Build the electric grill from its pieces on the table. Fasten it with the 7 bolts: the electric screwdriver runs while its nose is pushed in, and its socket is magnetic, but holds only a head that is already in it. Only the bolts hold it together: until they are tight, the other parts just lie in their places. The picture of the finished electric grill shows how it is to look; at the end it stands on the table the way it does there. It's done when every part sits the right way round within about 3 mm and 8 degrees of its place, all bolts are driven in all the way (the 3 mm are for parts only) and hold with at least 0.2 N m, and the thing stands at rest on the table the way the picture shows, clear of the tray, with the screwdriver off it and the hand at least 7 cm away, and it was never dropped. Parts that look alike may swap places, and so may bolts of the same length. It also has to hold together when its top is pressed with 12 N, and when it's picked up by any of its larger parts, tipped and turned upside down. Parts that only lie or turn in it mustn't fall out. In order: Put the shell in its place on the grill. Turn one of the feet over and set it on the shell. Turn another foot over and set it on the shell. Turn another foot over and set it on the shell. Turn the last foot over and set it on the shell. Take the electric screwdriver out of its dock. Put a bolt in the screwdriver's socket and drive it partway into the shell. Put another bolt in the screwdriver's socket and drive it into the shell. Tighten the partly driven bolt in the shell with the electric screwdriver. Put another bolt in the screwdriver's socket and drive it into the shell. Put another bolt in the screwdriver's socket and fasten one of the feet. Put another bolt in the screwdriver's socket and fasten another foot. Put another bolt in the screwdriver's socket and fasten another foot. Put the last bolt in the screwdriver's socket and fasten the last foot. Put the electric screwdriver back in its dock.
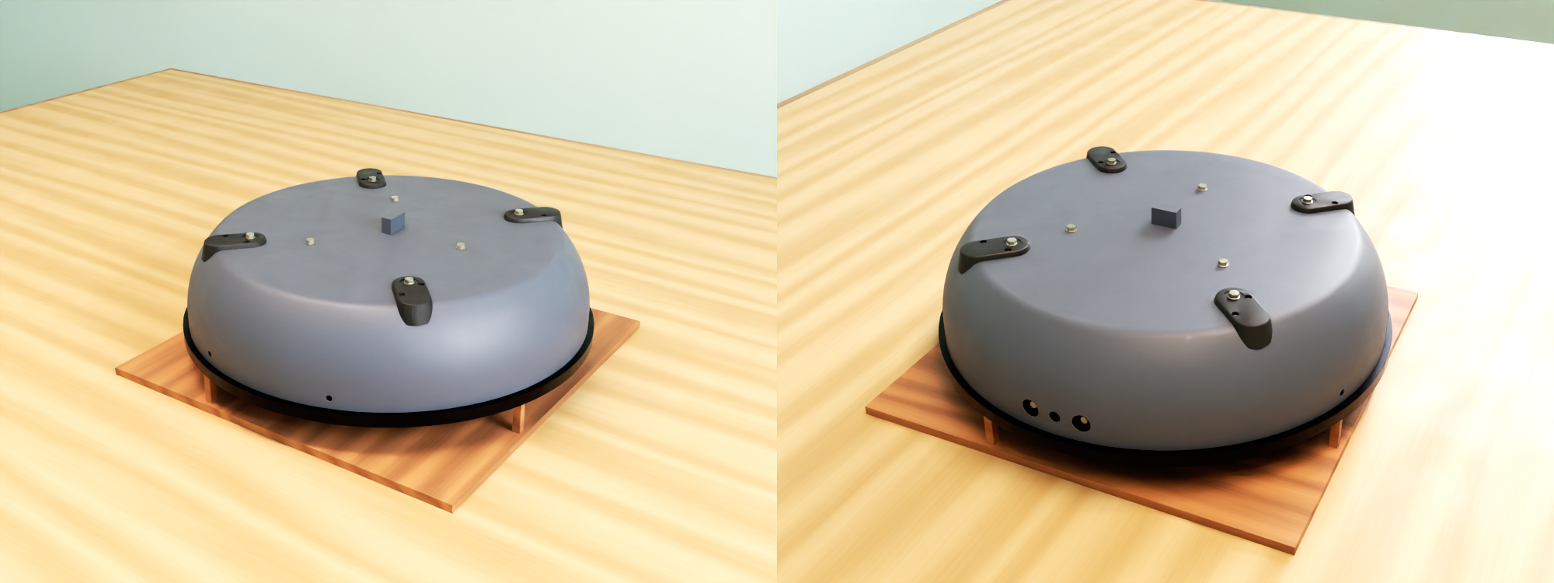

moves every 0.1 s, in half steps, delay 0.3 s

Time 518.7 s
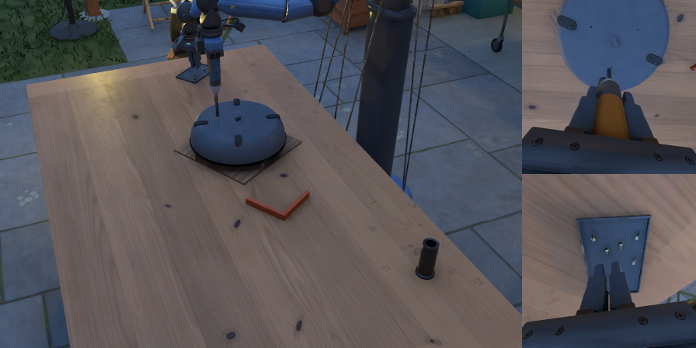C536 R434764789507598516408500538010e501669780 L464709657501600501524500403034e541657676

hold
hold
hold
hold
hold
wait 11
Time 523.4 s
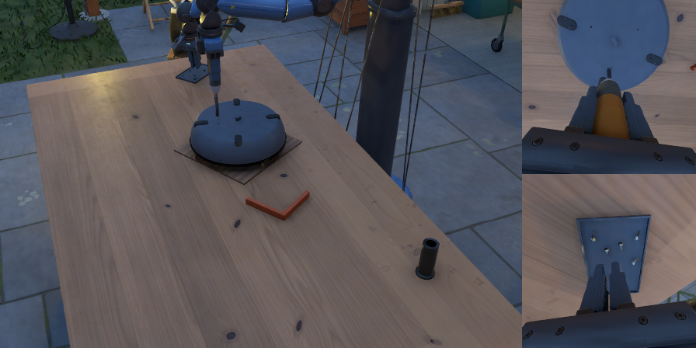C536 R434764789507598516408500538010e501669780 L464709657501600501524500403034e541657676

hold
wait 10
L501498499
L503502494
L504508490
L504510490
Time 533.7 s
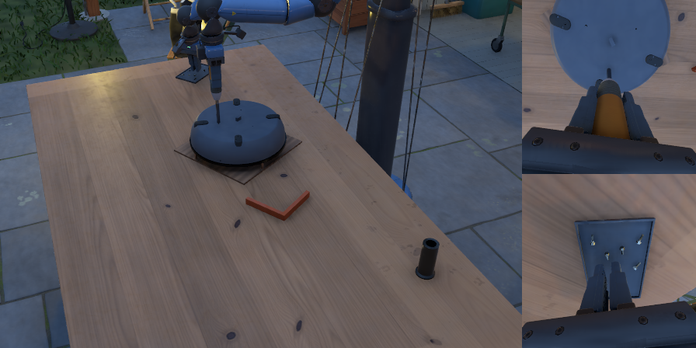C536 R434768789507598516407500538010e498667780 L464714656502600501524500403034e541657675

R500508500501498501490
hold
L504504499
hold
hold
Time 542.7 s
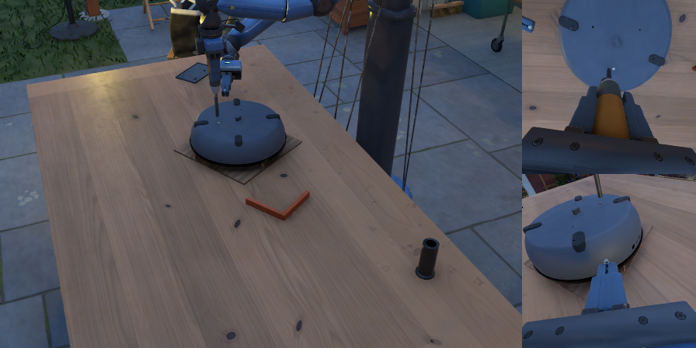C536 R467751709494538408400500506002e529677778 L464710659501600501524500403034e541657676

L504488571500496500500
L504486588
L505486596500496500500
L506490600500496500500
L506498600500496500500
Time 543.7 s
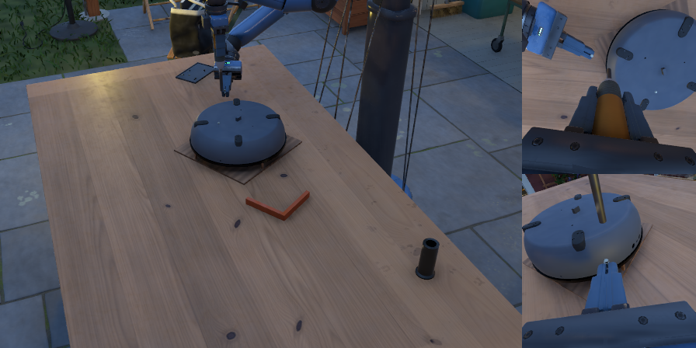C536 R467752709494538408400499506002e529677778 L465708700501600500529499404034e544661694

L500502511
hold
L501496499
hold
hold
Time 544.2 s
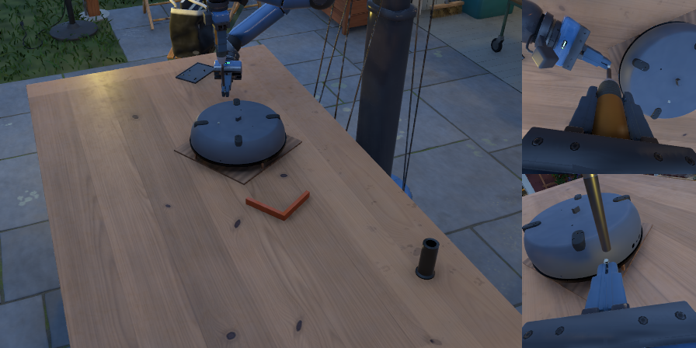C536 R467752709494538408400499506002e529677778 L466709708502600500531499405034e543660697

hold
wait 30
R500494500
R497486497
R496480496
R497482497
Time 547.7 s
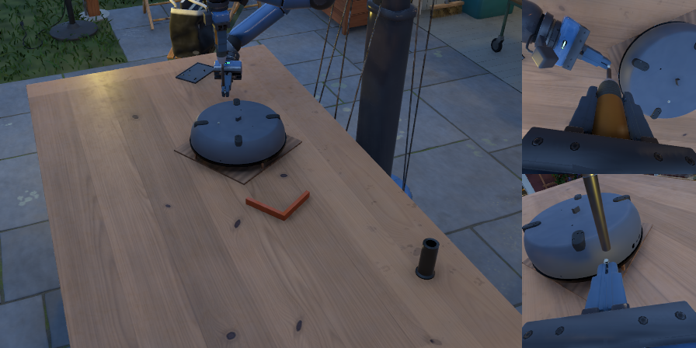C536 R467752709494538408400499506002e530677778 L466709708502600500530499405034e543660697

R500486500
R500490500
R500494500
R500494500
hold
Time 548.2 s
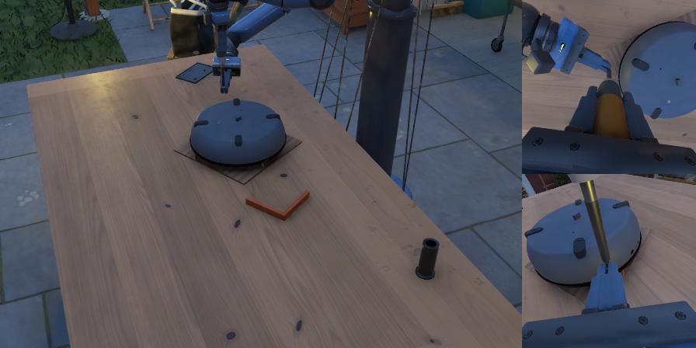C536 R466747709494539408400499506002e532677779 L466709708502600500530499405034e543660697

R501496501
hold
hold
hold
hold
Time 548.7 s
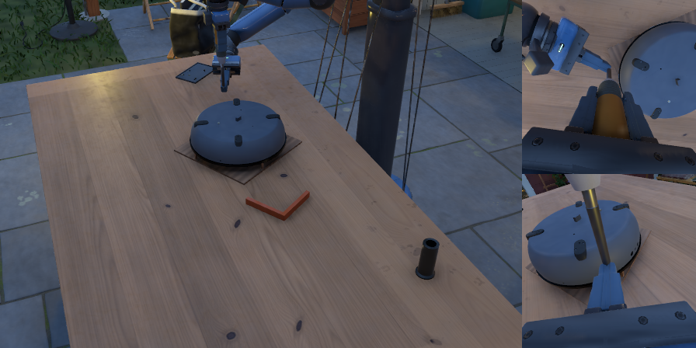C536 R466747709494539408400499506000e533677779 L466709708502600500530499405034e543660697

hold
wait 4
R500500500
R500508500
R503516500
R506522503
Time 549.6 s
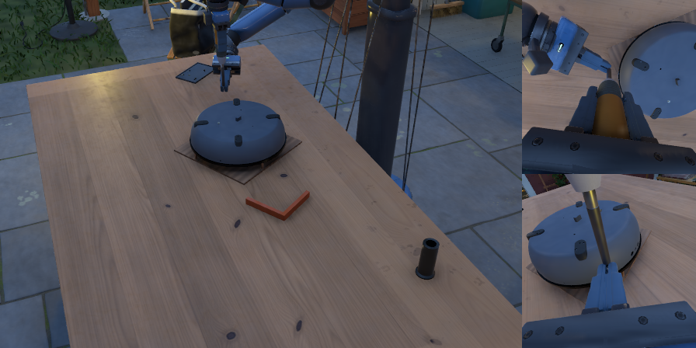C536 R466747709494538408400499506002e533677779 L466709708502600500530499405034e543660697

R506520503
R504512501
hold
hold
hold
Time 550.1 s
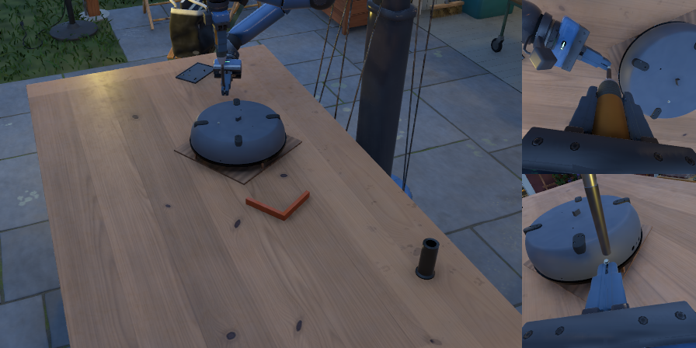C536 R467751709494538408400499506002e530677778 L466709708502600500530499405034e544660697

hold
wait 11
R501500501503498500500 L501498501501506501500
R500502503506498500500 L500498503501514501500
L501498501500510500500
hold
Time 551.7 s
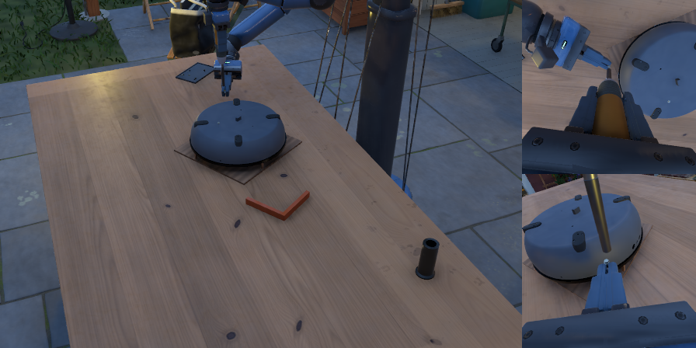C536 R467751709494539408400499506002e530677778 L466709708501600500529500404034e544660697

L500498500
hold
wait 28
R499494501
R494486500
R493482499
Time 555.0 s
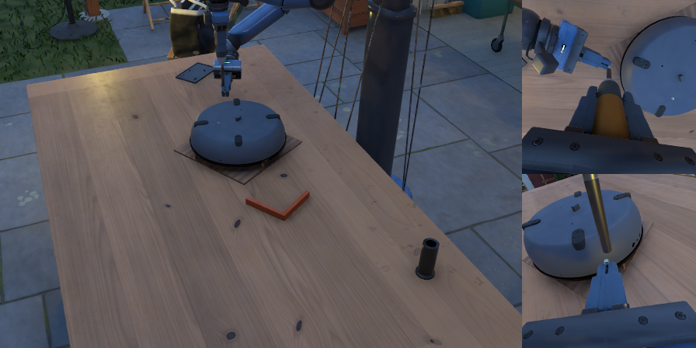C536 R467752709495541409400499506002e530677778 L466709708501600500524500403034e544660697

R496484499
R500488500
R503490500
R503492500
hold
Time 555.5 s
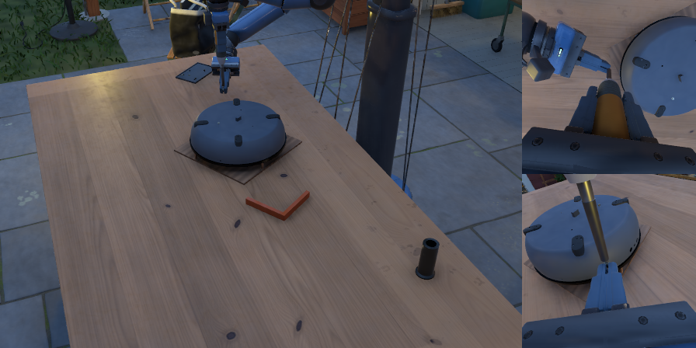C536 R466748709495541409400499506002e532677779 L466709708501600500524500403034e544660697

R501496501
hold
hold
hold
hold
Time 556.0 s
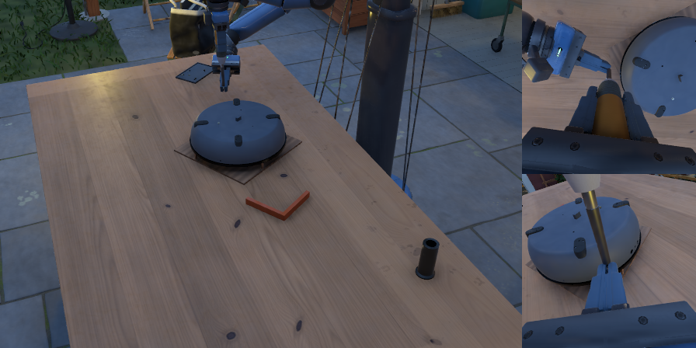C536 R466747709495541409400499506002e533678779 L466709708502600500524500403034e544660697

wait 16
R500500500500500500514
R500500500500500500508
hold
hold
R503500500
hold
hold
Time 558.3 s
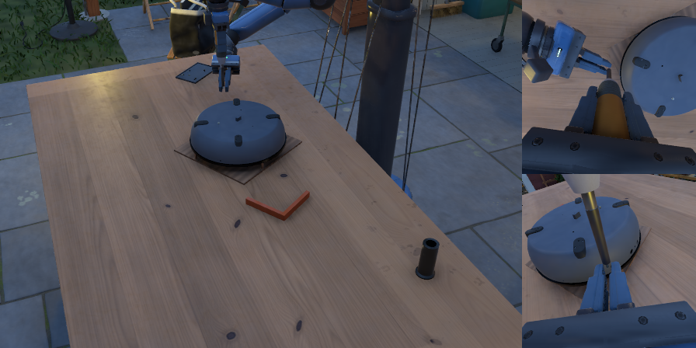C536 R466747709495541409400499506010e533677779 L466709708501600500524500403034e544660697

R500498511
R500496528500498503500
R494500544506492517500 L501488499
R484506551515484537500 L504476496
R478510551519478549500 L512478476
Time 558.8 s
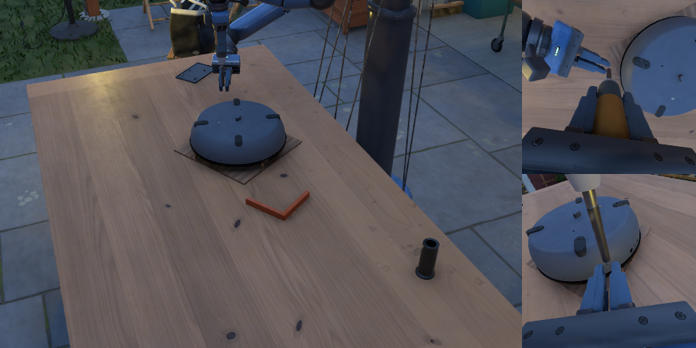C536 R466747712495541409400498505010e533678779 L466709708501600500524500403034e544660697

R473514551524472556500 L523490450
R471518550525468558500 L531498433
R470518549525466558500 L538500423
R471518550526464556500 L538502417
R471516553528462555500 L537504419
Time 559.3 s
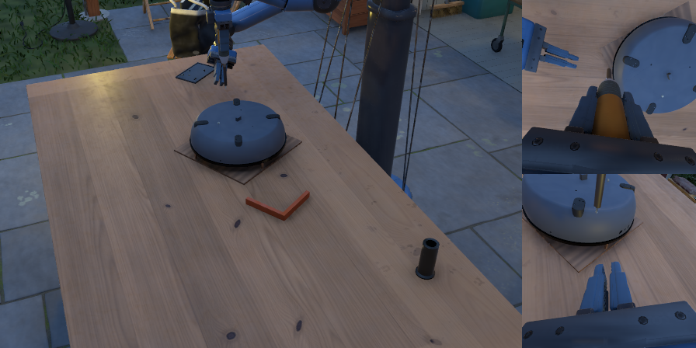C536 R459750727493554416413456479010e532677780 L470706698501600500524500403034e548664692

R471516553529460553500 L537504419
R470516551529458550500 L535504417
R468516553529456548500 L537502416
R470518554529456548500 L537502416
R471516553529454545500 L534502424
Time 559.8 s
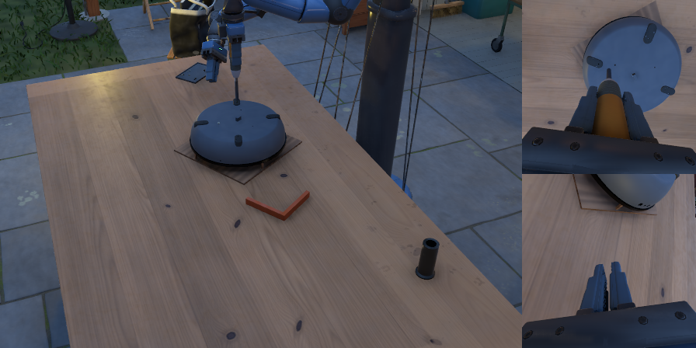C536 R451755741489570430460432438010e528677781 L480708675501600501524500403034e557668684

R470512551532452542503 L530498434
R468510553533450540503 L523498450
R468512556532448539503 L515498467
R468514556532448536496 L508496483
R471514553533446532500
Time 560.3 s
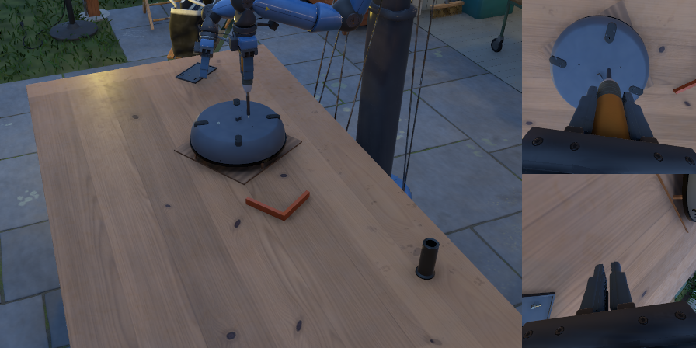C536 R443759756485583446522450416012e523676782 L489708656501600501524500403034e562670678

R471514553534446531500
R471514553534446528504
R477510544527456521500
R485506530520470514500
R492502517513484507500
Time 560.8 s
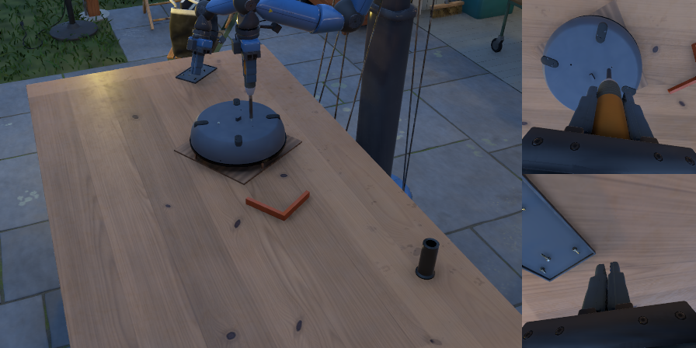C536 R434763771481592465573489432007e517675783 L490708654502600500524500403034e563670678

R497500506504494501500
hold
R501500499500500500500
hold
hold
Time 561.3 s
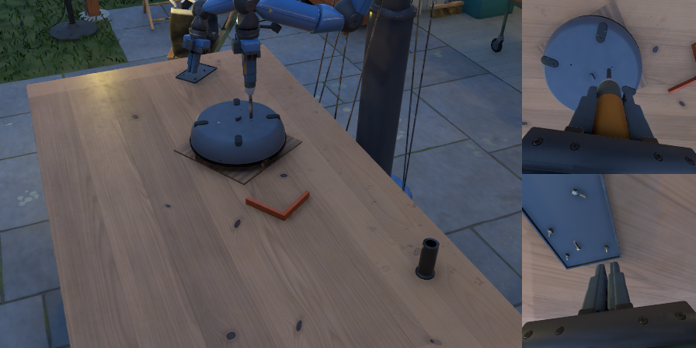C536 R432764775480594472583500444007e515674784 L490708654502600500524500403034e563670678

hold
hold
hold
hold
hold
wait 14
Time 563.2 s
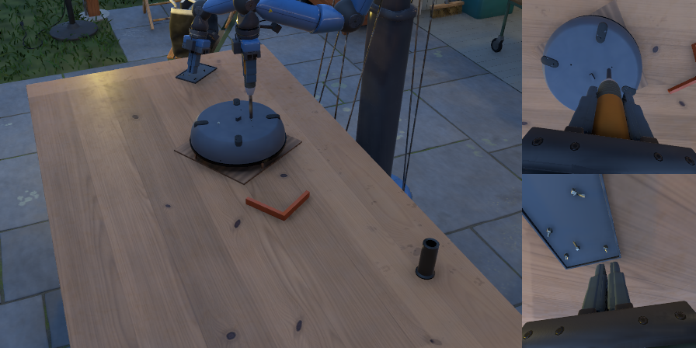C536 R432764775480594472583500444007e515674784 L490708654502600500524500403034e563670678

hold
hold
hold
hold
hold
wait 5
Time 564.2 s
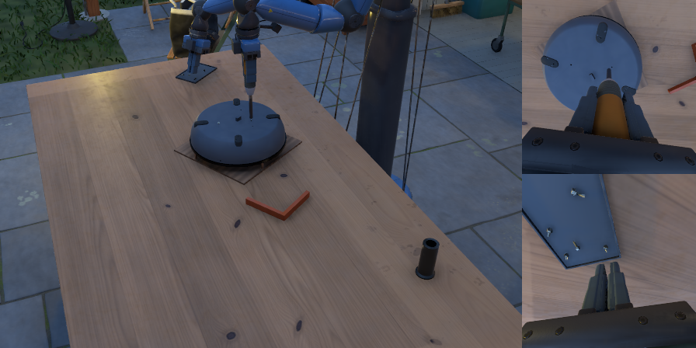C536 R432764775480594472583500444007e515674784 L490708654502600500524500403034e563670678

hold
hold
hold
hold
hold
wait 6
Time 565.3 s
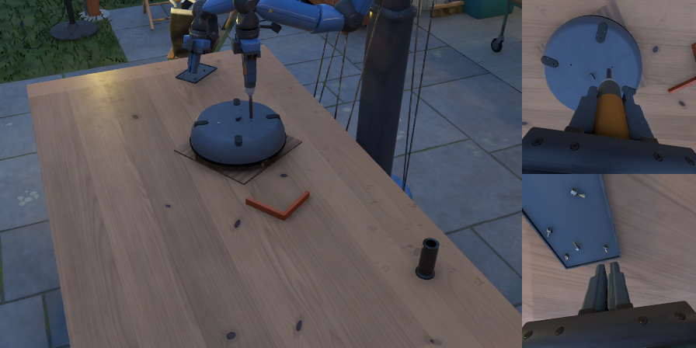C536 R432764775480594472583500444007e515674784 L490708654502600500524500403034e563670678

hold
hold
hold
hold
hold
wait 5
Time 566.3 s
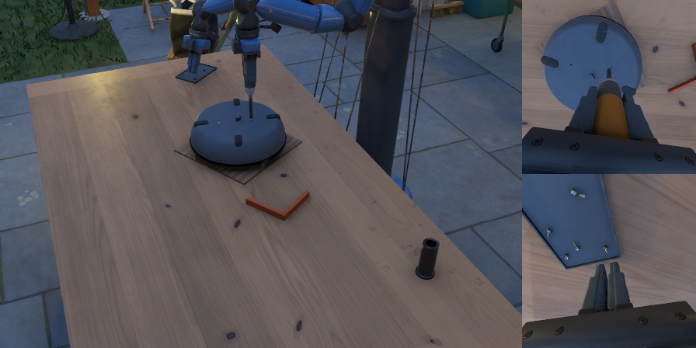C536 R432764775480594472583500444007e515674784 L490708654502600500524500403034e563670678

hold
hold
hold
hold
hold
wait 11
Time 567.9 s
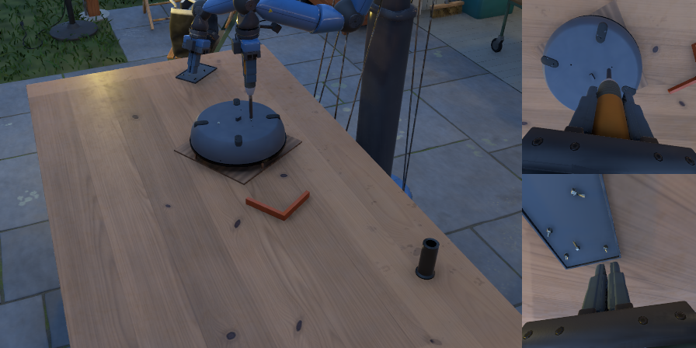C536 R432764775480594472583500444007e515674784 L490708654502600500524500403034e563670678

hold
hold
hold
hold
hold
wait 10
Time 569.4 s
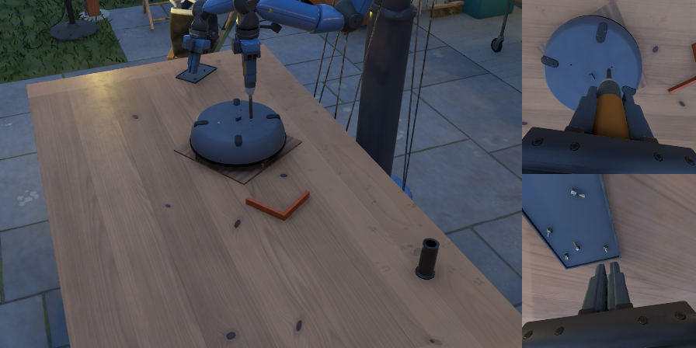C536 R432764775480594472583500444007e515674784 L490708654502600500524500403034e563670678

hold
hold
hold
hold
hold
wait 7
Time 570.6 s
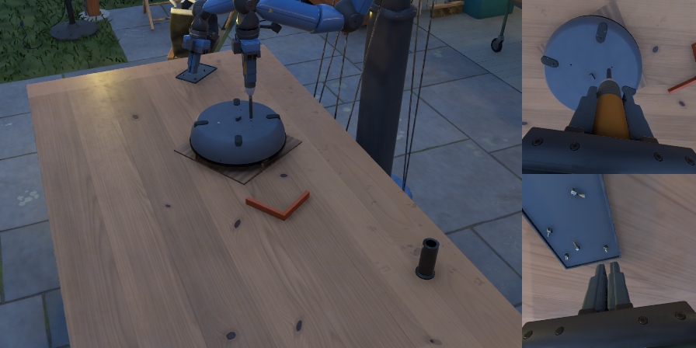C536 R432764775480594472583500444007e515674784 L490708654502600500524500403034e563670678

hold
L501500499
L506508491
L508512489
L504510493
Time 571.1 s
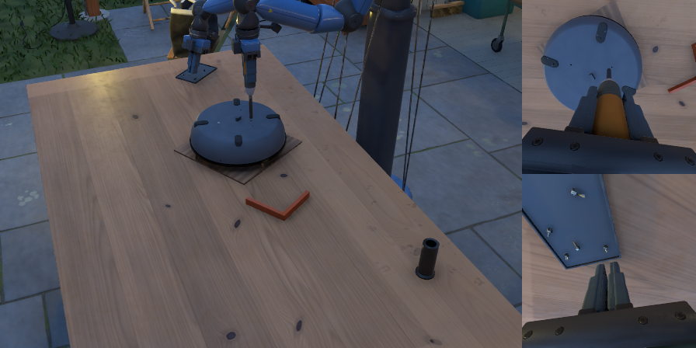C536 R432764775480594472583500444007e515674784 L490708653502600500524500403034e563670678

L501508499
L500508500
L500506500
L501502501
L501504501
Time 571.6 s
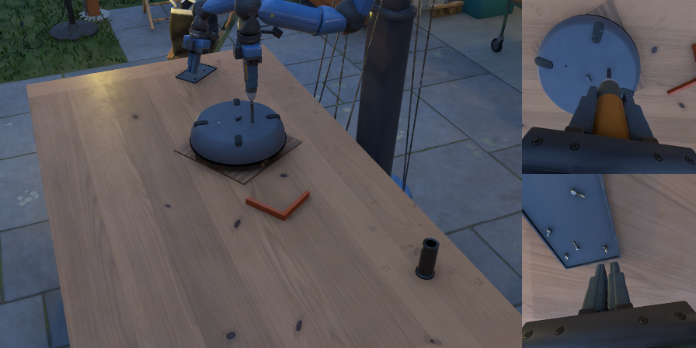C536 R432764775480594472583500444007e515674784 L491712652502600500524500403034e564671677

hold
L500504500
hold
hold
hold
hold
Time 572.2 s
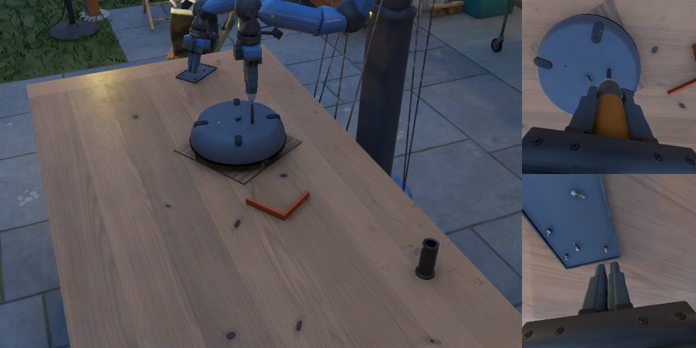C536 R432764775480594472583500444007e515674784 L491712652502600500524500403034e564671677

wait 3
L501498501
L501494501
L501498501
L501500501
L501502501
L500502500
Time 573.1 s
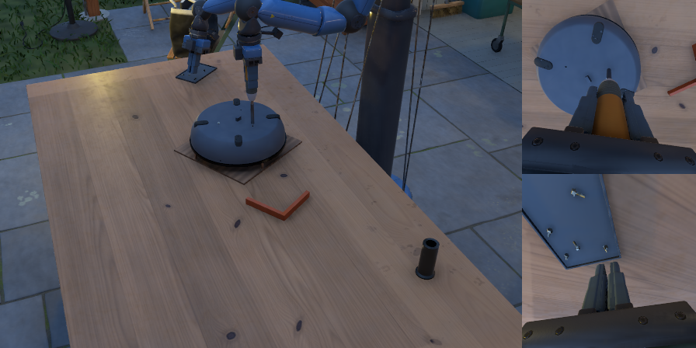C536 R432764775480594472583500444007e515674784 L491712652502600500524500403034e564671677

hold
L500498500
hold
hold
hold
